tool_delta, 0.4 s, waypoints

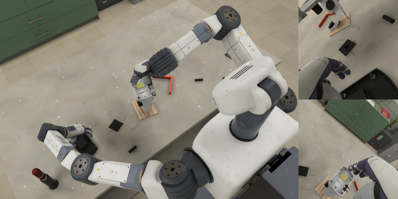R -62 729 594, 0 100 0, -60 0 80, 96, tips 15 -12 123, 21 106 124, 4 106 125, -13 107 122, -28 104 102. L -415 1102 541, 1 100 0, -75 0 -66, 80, tips 15 1 125, 24 -94 125, 6 -94 125, -10 -40 66, -21 -39 60. Base. Camera 1165, -5 81 58, 100 6 0

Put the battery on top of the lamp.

R500500500 L500502538500499500500t500500500i500500500r500500500l500500500 B500500500
